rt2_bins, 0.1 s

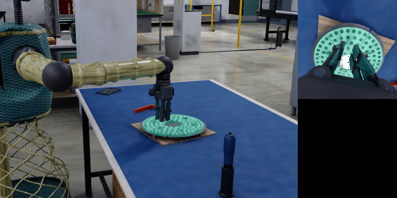R 608 -617 88, 0 1 -100, -16 99 1, 24. Base. Camera -30 -2163 646, 33 90 -27, 94 -35 0

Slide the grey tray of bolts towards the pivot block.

0 128 128 128 128 128 128 200 128 128 128
